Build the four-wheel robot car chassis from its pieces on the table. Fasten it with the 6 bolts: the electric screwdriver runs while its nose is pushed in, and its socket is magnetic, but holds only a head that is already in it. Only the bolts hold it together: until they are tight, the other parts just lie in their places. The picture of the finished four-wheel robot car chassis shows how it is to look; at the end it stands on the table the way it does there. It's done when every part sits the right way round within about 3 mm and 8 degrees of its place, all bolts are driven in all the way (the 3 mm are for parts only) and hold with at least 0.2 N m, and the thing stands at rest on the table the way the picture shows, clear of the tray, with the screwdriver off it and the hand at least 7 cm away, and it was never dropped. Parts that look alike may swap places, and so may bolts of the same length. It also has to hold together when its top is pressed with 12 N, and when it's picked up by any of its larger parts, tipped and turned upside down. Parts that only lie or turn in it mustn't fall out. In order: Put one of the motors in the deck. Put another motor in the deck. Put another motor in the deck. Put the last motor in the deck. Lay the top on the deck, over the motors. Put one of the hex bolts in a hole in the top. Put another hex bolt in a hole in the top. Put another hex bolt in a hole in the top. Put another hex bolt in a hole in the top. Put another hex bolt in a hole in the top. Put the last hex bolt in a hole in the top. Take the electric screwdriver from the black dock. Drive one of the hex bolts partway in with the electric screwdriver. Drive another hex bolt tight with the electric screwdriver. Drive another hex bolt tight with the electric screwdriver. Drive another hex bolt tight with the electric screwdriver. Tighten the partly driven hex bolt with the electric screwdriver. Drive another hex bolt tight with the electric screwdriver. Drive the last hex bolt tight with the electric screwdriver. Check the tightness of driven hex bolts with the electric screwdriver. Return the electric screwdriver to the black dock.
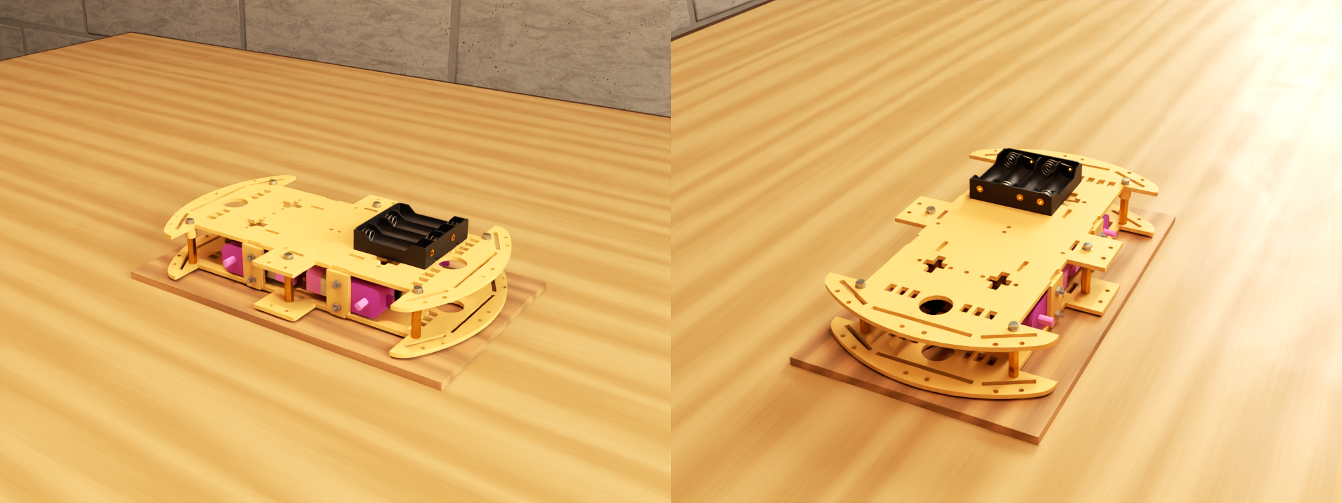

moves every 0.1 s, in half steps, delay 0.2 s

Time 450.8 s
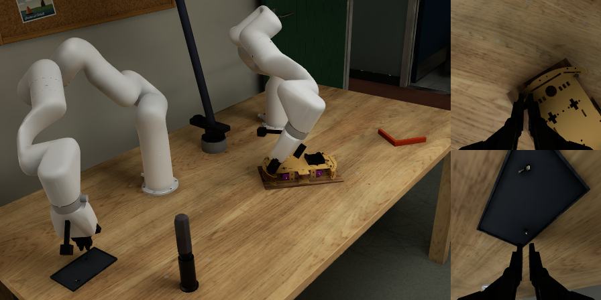C526 R393693512501597526400501501010e379587591 L528689599456587520542500591006e515592675

hold
hold
hold
hold
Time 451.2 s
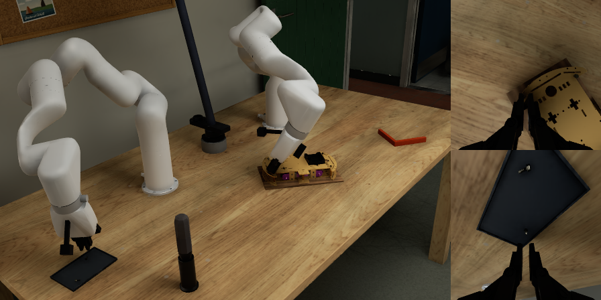C526 R393693512501597526400501501010e379587591 L528689599456587520542500591006e515592675

hold
hold
hold
hold
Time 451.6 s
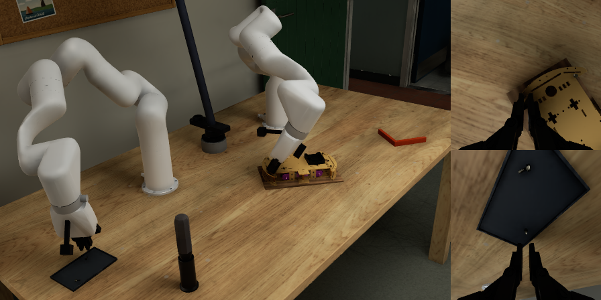C526 R393693512501597526400501501010e379587591 L528689599456587520542500591006e515592675

hold
hold
hold
hold
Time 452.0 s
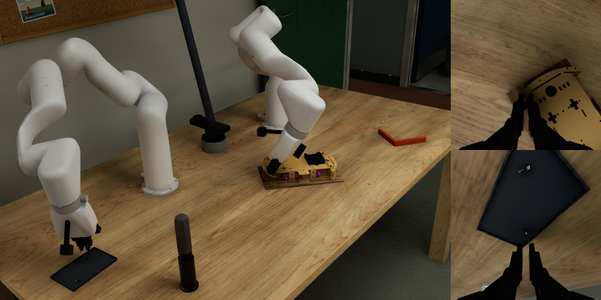C526 R393693512501597526400501501010e379587591 L528689599456587520542500591006e515592675

hold
hold
hold
hold
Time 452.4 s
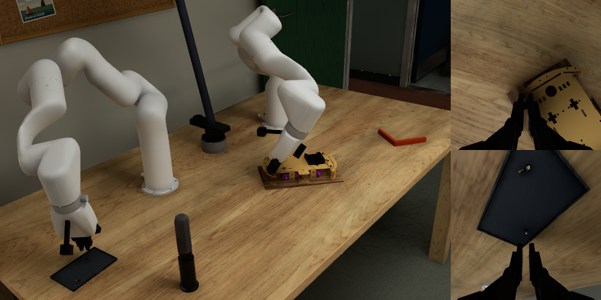C526 R393693512501597526400501501010e379587591 L528689599456587520542500591006e515592675

hold
hold
hold
hold
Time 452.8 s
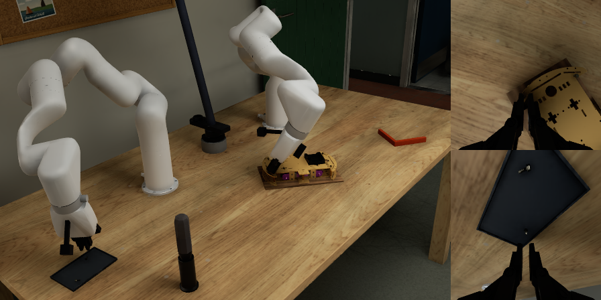C526 R393693512501597526400501501010e379587591 L528689599456587520542500591006e515592675

hold
hold
hold
hold
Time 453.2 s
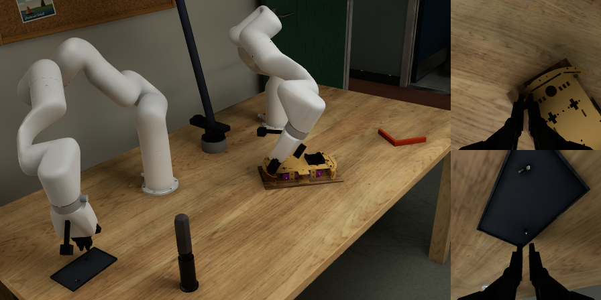C526 R393693512501597526400501501010e379587591 L528689599456587520542500591006e515592675

hold
hold
hold
hold
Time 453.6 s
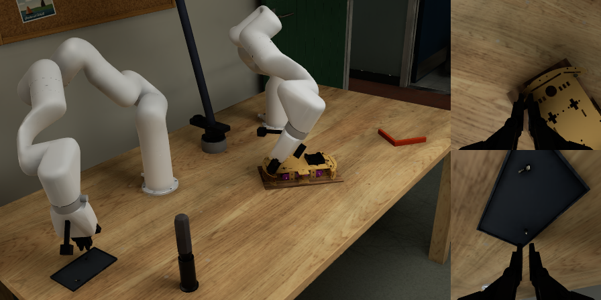C526 R393693512501597526400501501010e379587591 L528689599456587520542500591006e515592675

hold
hold
hold
hold
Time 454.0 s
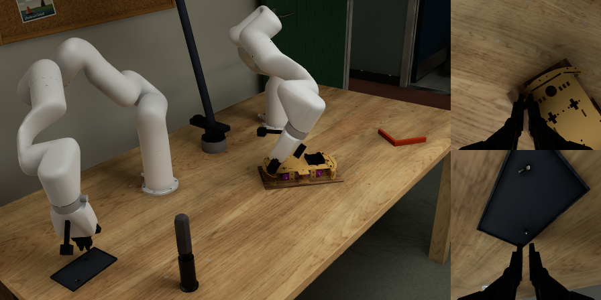C526 R393693512501597526400501501010e379587591 L528689599456587520542500591006e515592675

hold
hold
hold
hold
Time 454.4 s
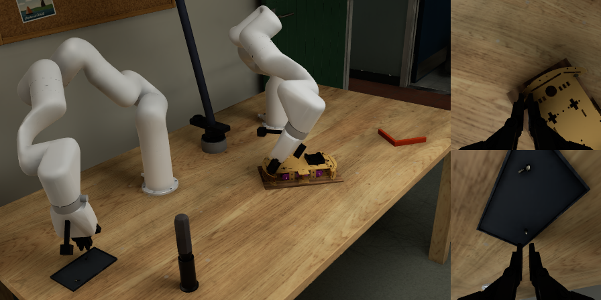C526 R393693512501597526400501501010e379587591 L528689599456587520542500591006e515592675

hold
hold
hold
hold
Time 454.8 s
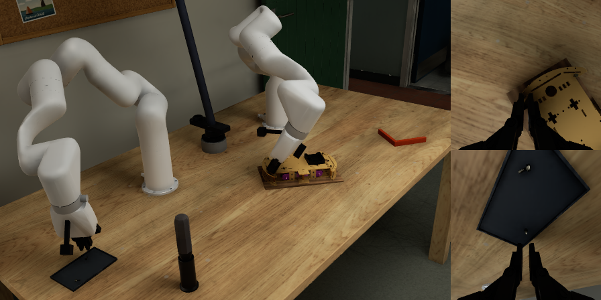C526 R393693512501597526400501501010e379587591 L528689599456587520542500591006e515592675

hold
hold
hold
hold
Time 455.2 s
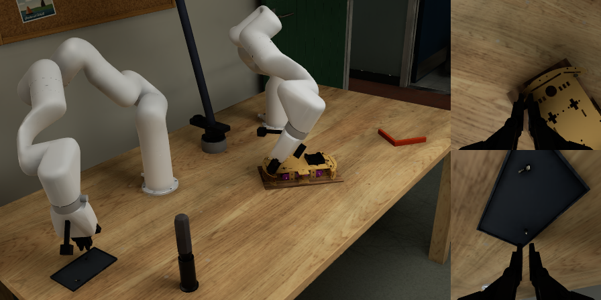C526 R393693512501597526400501501010e379587591 L528689599456587520542500591006e515592675

hold
hold
hold
hold
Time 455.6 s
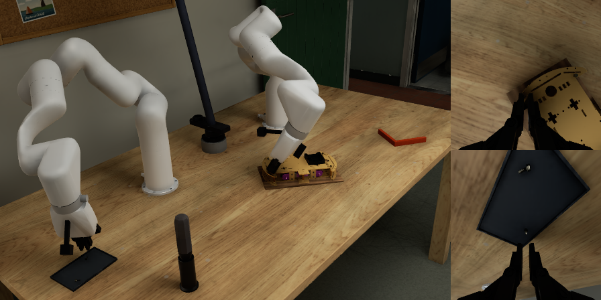C526 R393693512501597526400501501010e379587591 L528689599456587520542500591006e515592675

hold
hold
hold
hold
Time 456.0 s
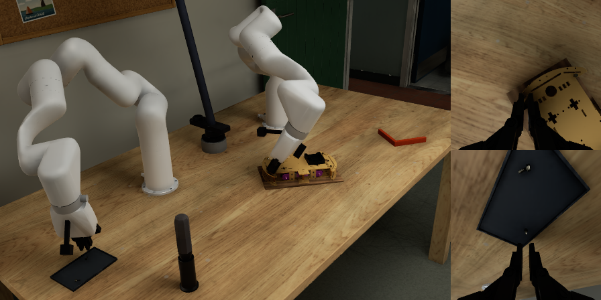C526 R393693512501597526400501501010e379587591 L528689599456587520542500591006e515592675

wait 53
R500502500
R500510500
R500522500
R501524502
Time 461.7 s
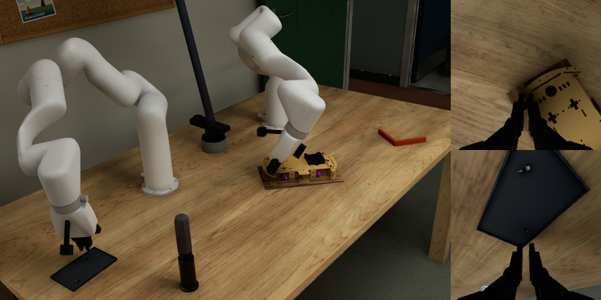C526 R393694512501597526400501501010e379587591 L528689599456587520542500591006e515592675

R500522500
R499516498
R500512500
R500508500
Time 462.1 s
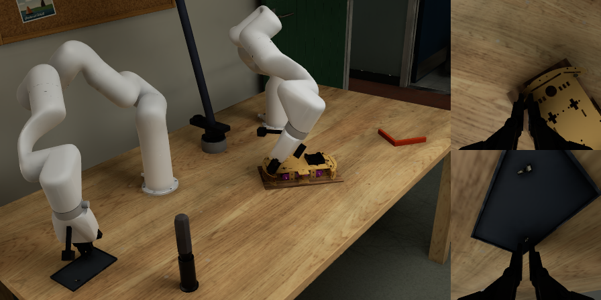C526 R393698512501596526400501501010e378589590 L528689599456587520542500591006e515592675

R502506499
R500506500
hold
hold
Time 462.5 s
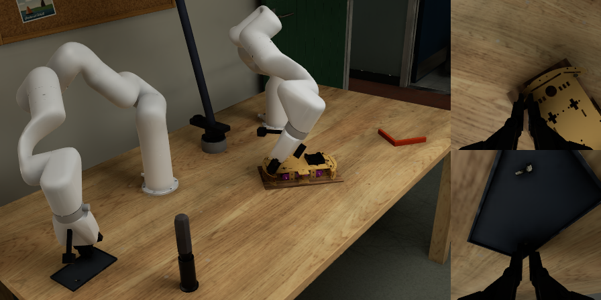C526 R393700512501596526400501501010e377590589 L528689599456587520542500591006e515592675

R498502501500500500490
hold
hold
hold
hold
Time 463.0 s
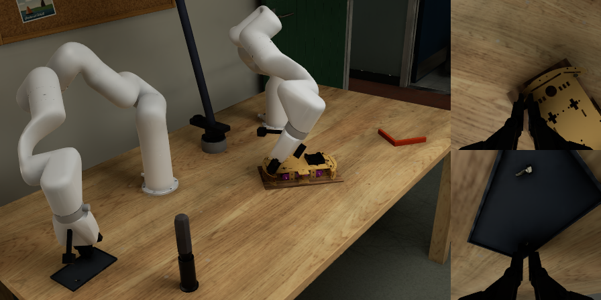C526 R393700512501597526400501501003e377590589 L528689599456587520542500591006e515592675

hold
hold
hold
hold
hold
hold
hold
hold
hold
hold
hold
hold
hold
R500502500
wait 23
R500500500 L500500500500500500515
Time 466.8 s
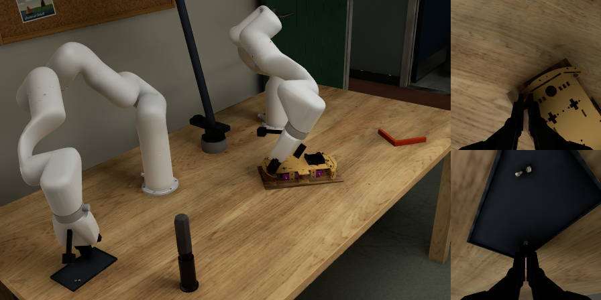C526 R393700512501597526400501501002e377590589 L528689599456587520542500591006e515592675

R500488500 L500500500500500500505
R501470502
R506452501
R514444504502498499500
R538446515499494496500 L500494500
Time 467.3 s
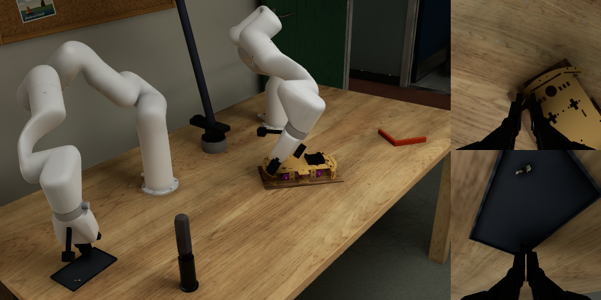C526 R393697512501597526400501501002e378588590 L528689599456587520542500591016e515592675

R567454531499488493500 L500488500
R585470541500478487500 L500480500
R587482543500470484500e491504533 L500478500
R584492542498468481500 L503474495498496501505
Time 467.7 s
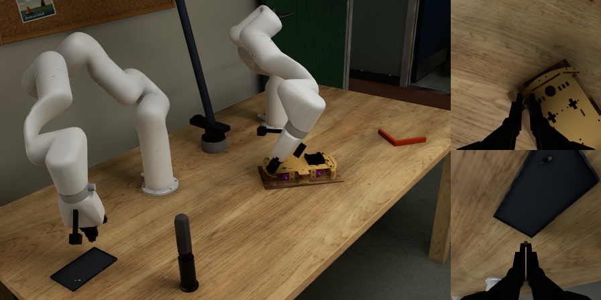C526 R403685517502597525400504494002e383582598 L528687599456587520542500591011e515591676

R582492537498468481500 L508472488498490504500
R580492535496468480500 L513474484498486510500
R576492533495468481500 L512480483497482513500
R575490532495468481500e475526510 L510486484499482511496
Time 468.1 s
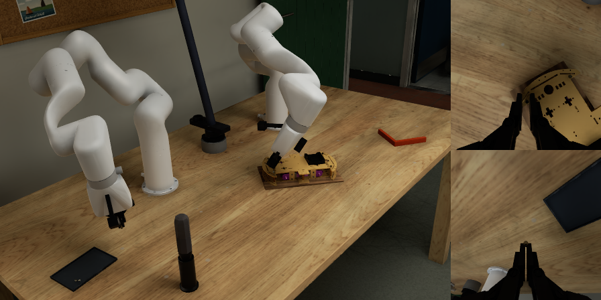C526 R419683524508597525404514474002e380584602 L529682598454587518539501592012e517589677

R578490532495466481500 L510486484499482511500
R576492533493466482500 L510486484499482514500
R578492532493466482500e479526496 L513488484499480514500
R575492532492468484500 L512488483500482513500
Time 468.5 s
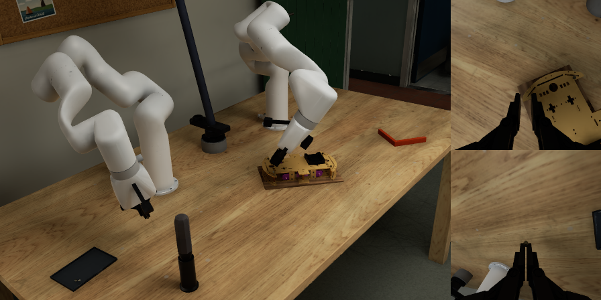C526 R435681531515596524416525452002e376589605 L531679595445583511526505596016e520588676

R575494532492470484500 L512488483500482513500e511502494
R575494534490468482500 L513488481497482513500
R574494537489468480500e479530484 L512490483499482514500
R573492536490468482500 L512490483500482516500
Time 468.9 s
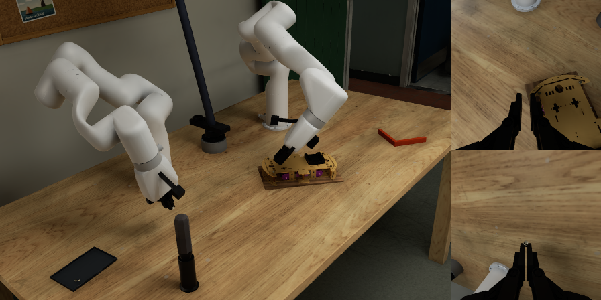C526 R451680538521595522433530432002e372594603 L534676591437578503513507599013e524588675

R575492534489468483500 L512490483501482514500
R576490536488468482500 L512488483501482514500
R574490537488468482500e494520464 L510486484500484516500
R576490536486468483500 L513486484500484516500
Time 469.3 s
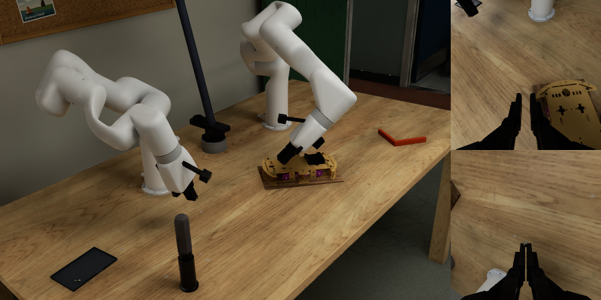C526 R469678546528594521459531414002e369599597 L537674587429570493497507600013e528588673

R577492538486470483500 L514488483501484514500
R579490536486470483500e510508446 L512488483501484514500
R575490534486470483500 L510488484501484517500
R573492533485470484500 L512488483501484517500
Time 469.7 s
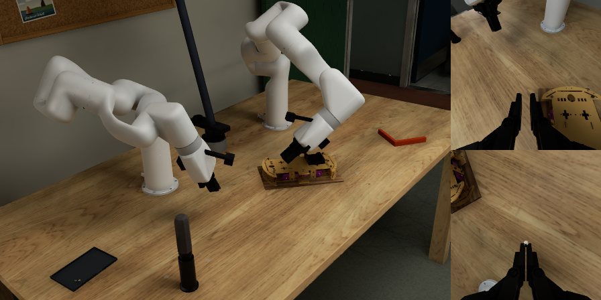C526 R485676554535592519483526405002e370601586 L539671583423562485485506599013e532588672

R572494534485470484500 L512490480503484516500
R573492533483470483500e537490441 L503492479500488513500
R575492532482470484500 L499496480500492510500
R579492536483474486500 L497500484
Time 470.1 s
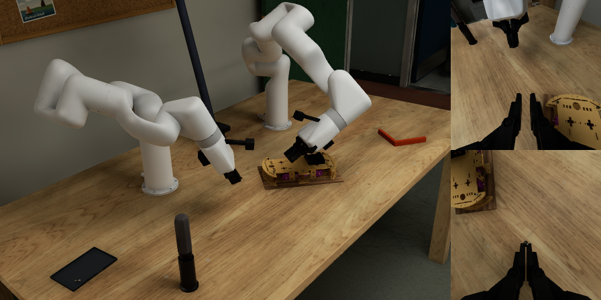C526 R499674560540590518505517402002e374600577 L541669580419554477474502597013e534589671

R580490538485478489500e571468444 L490508490
R572494534490484490500 L485508494
R560498523494490492500 L489506496500498500500
R545508517 L495504497
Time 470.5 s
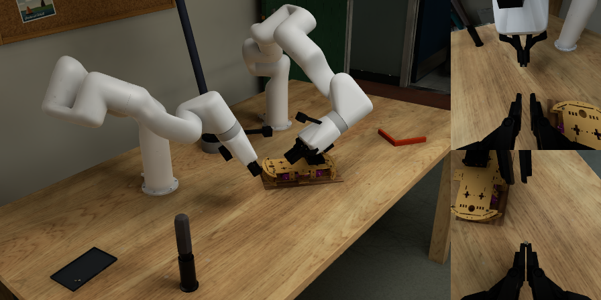C526 R515673568545588516526504403002e387594565 L540669577417551475471501596013e535590670

R533512509 L493504498
R519516505 L493504498
R513516500 L493504498
R507514499 L496504498
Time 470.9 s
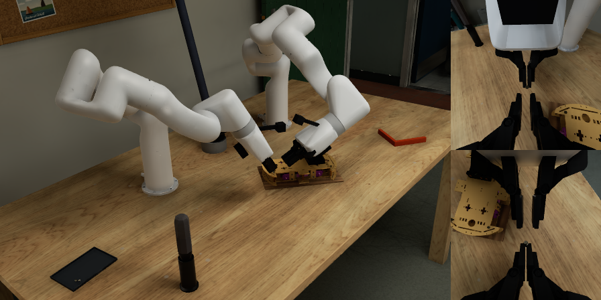C526 R526674573547587516530501405002e401588559 L538670576418551474470501595013e534590670

R506512501 L496502498
hold
hold
R500500500
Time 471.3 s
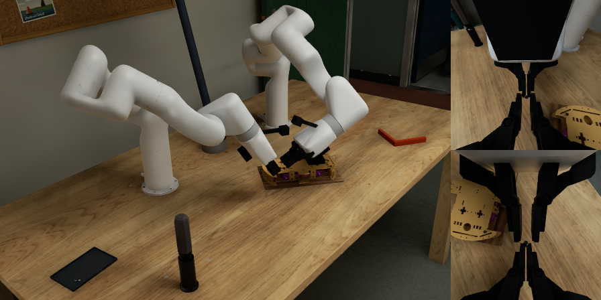C526 R528677573547587516530501405002e405586558 L537671576418551474470501595013e534591669

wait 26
L500502500
L494504499e493506495
L489508499501500502500
L485506497
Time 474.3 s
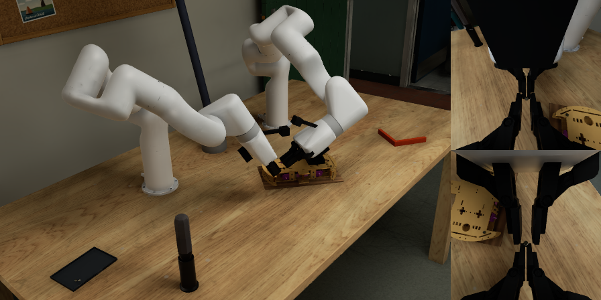C526 R528677573547587516530501405002e405586558 L537671576418551474470501595013e534591669

L492506496
L490504498
L492506499
L493504498
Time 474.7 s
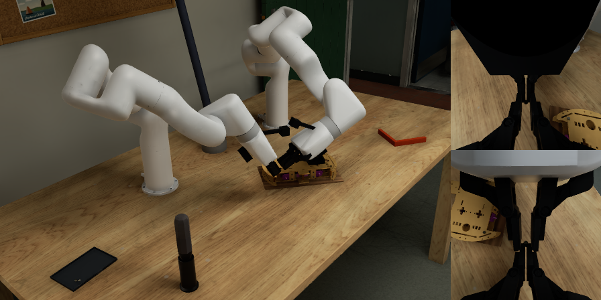C526 R528677573547587516530501405002e405586558 L535672575417550474470500595013e533592669

L496502498
hold
L497500500
hold
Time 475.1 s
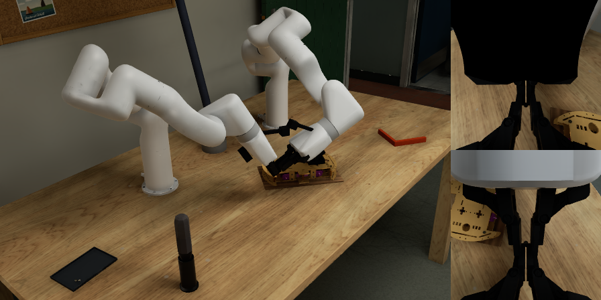C526 R528677573547587516530501405002e405586558 L533673575417550474470500595013e532592669

L500500500500500500487
hold
hold
hold
hold
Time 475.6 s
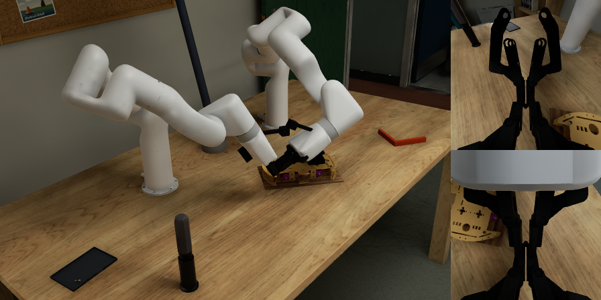C526 R528677573547587516530501405002e405586558 L533673575417550474470500595007e532592669

hold
hold
hold
hold
hold
L500500500
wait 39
R500500500498500501514
R500500500498500501504
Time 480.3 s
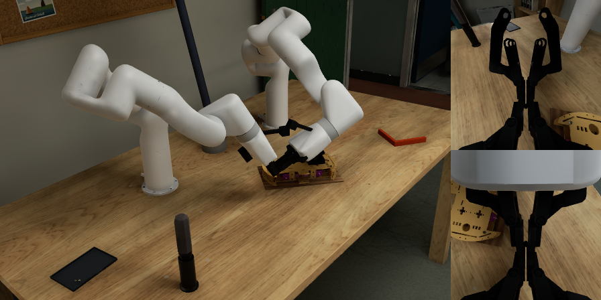C526 R528677573547587516530501405002e405586558 L533673575417550474470500595006e532592669

hold
hold
hold
R493490498
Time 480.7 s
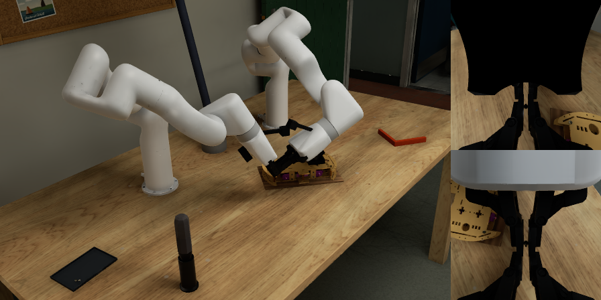C526 R528677573547587515530500405010e405586559 L533673575417550474470500595006e532592669

R483474496
R469464487
R453464477
R436480462e405558529 L504496505
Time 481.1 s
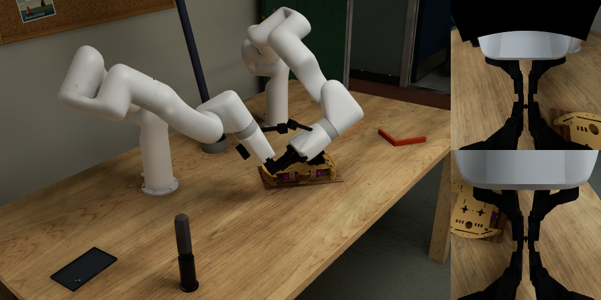C526 R524672572547587515530500405010e397589561 L533673575417550474470500596006e532592669

R419496452 L510490512
R409506443503502500500 L506488529502500496500
R407510440507508502500 L490494547502500493500
R415512443511518507500e441542569 L468496565504498486500e466450559
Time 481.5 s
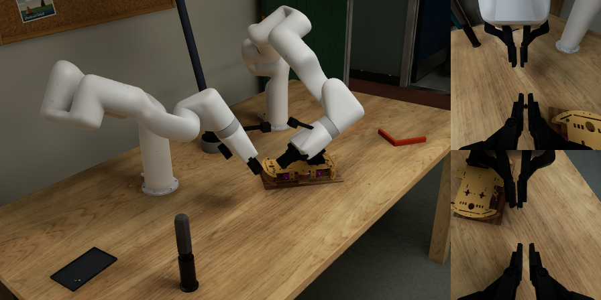C526 R511670564548587515530500405010e382598566 L535671576418550474470500595006e532591669

R425510450515528509500 L459496580509496480500
R439508460516532510500 L464492592511496473500
R449504467516534510500 L476494603512496470500
R456504471517534512500 L498502605512496470500e533434623
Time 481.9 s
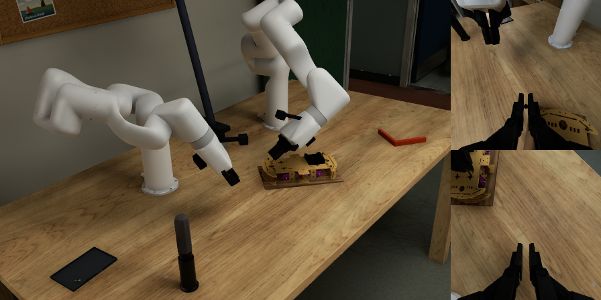C526 R493672552547587515512510401010e367607584 L527670594426562475468500595006e526577687

R459506472518534509500 L527514599513496469500
R457508470518534509500 L559524591515494467500
R457506470516534510500e499490527 L579528577513494469500e656482589
R456504469516536510500 L579528562510496471500
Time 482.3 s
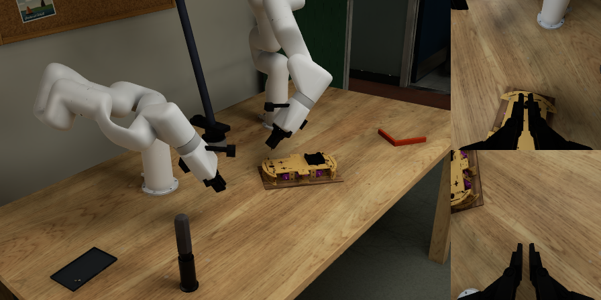C526 R485673547545588515490521403010e366606590 L530672612440577478465499594006e534567706

R457504473516536510500 L565518545505498478500
R457506470516536510500 L552522535506498482500
R462504472515534509500 L542524525502498490500
R459506472515534509500 L523526515
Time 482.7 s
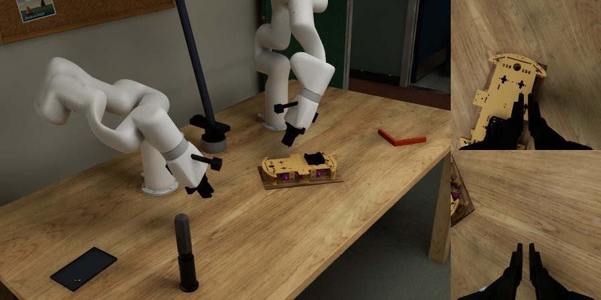C526 R475674539542590514460532414010e367602597 L547678625456588481462500592006e558565722

R457506470515536509500e507486518 L512526508500498497500
R459506472515534509500 L501520502
R456506471515536509500 L503518500e481500480
R457504470515536509500 L502512499500500500500
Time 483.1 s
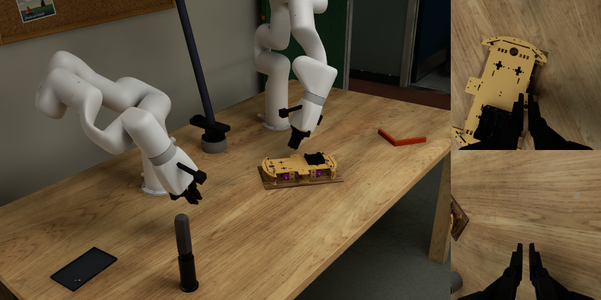C526 R466675534540591513438537431010e369598600 L549683627458589482461501592006e555564719

R460506473514536507500 L499508498
R459506472514536507500 L499506498
R458506475514536507500 L500506500
R457504473514536507500 L500504500
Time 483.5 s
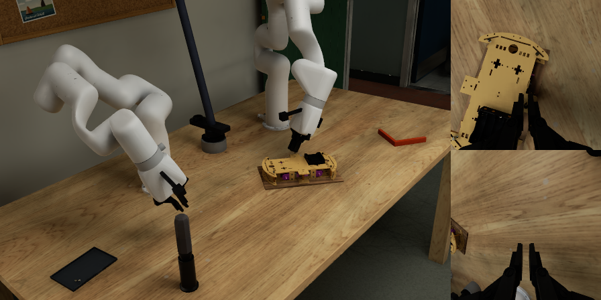C526 R458676528539591512423540451010e371595602 L549685627458589482461501592006e552564717

R458506475514536507500e513484500
R460504473513534510500
R461504475512534508500
R460504473512536508500
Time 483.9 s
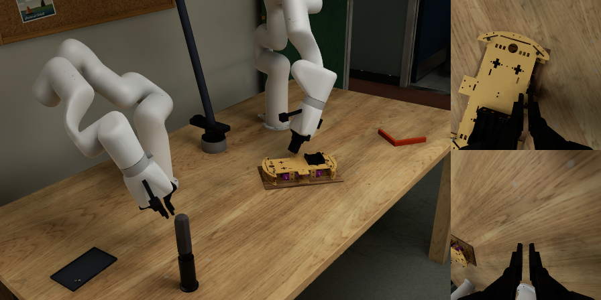C526 R448678522537592512410538480010e375590603 L549685627458589482461501592006e550564715

R457506473514538507500
R462504472512536505500e515486490
R459506472512536508500
R459506472512536508500
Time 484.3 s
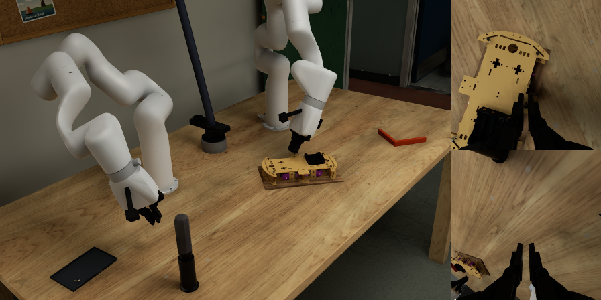C526 R440679516535593511406534509010e379586602 L549685627458589482461501592006e550564715

R459504472511536507500
R456506474511538507500
R457506473512536508500e516488485
R457508473512536508500
